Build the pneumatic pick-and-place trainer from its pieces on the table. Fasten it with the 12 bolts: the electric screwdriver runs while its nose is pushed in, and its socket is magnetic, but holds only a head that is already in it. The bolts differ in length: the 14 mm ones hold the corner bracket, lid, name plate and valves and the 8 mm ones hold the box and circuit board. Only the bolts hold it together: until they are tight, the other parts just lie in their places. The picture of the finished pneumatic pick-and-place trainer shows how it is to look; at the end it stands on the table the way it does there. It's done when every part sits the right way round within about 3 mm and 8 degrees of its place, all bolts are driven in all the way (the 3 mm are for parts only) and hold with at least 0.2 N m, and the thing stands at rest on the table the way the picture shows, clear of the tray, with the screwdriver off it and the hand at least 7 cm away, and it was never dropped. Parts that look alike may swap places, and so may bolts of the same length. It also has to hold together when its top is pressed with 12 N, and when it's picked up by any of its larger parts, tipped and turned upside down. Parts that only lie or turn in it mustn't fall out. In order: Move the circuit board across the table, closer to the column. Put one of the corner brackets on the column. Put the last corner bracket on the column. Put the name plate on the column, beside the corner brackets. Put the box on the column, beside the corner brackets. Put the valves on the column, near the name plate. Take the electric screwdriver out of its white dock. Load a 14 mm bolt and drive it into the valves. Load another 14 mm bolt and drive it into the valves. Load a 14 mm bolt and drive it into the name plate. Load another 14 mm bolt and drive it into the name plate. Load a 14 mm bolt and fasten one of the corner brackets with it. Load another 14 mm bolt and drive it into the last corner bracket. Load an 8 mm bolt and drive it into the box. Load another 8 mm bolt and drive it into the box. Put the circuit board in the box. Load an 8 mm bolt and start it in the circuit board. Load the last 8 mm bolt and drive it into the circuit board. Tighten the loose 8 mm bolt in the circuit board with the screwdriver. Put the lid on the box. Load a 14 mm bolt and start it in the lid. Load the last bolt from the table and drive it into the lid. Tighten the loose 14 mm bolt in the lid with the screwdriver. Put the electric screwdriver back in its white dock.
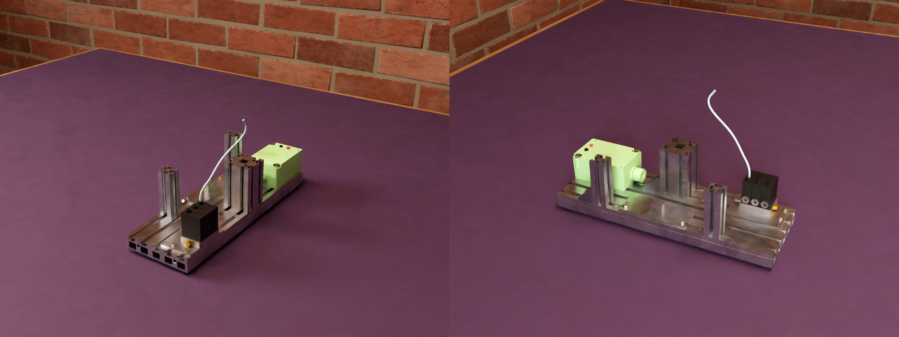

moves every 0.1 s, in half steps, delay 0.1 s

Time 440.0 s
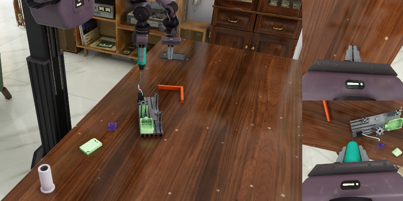C532 R493657588501600501493501400036e453551535 L532704686499592461400500504002e476587725

R525452542500546500500 L456478393460498500500
R515466527500532500500 L456474393460498500500
R507478515502520499500 L454474394462500501500
R502488506 L457474395462500501500
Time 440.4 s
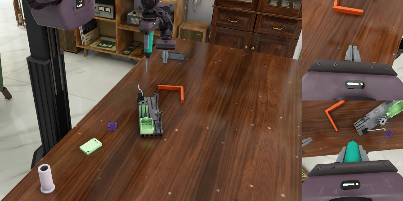C532 R499647598500600500460501408036e455550542 L523700663499577436400501503002e473588728

R500494500500502500500 L459474393460500500500
L457476395460500500500
L456476396462500501500
L454476397462500501500
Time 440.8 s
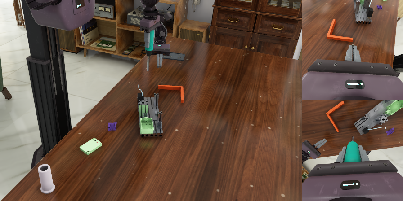C532 R500645598500600501456501410036e455550543 L514694639498555417400501503002e474593726

L452476398460498500500
L454478400462498498500
L457478400463500500500
L464480409469500500500
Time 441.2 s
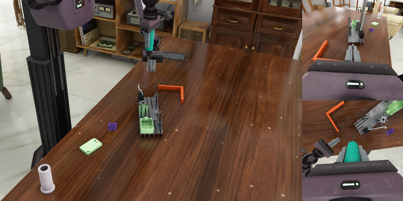C532 R500645598500600501456501410036e455550543 L505689617498529404400501502002e478603720

L475484424477498501500e512546456
L486488446487498500500
L493492467
L497496484
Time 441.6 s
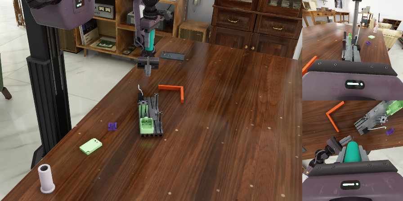C532 R500645598501600501456501410036e455550543 L499685600498511401400501502002e480613711

hold
hold
hold
hold
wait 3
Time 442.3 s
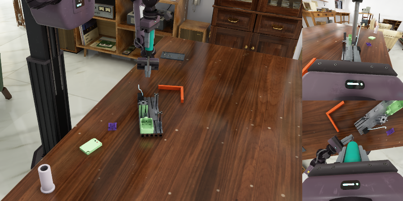C532 R500645598500600501456501410036e455550543 L499685598498511401400501502002e481614710

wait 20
L497496500
L497488497
L497484497
L499484498
L497486500
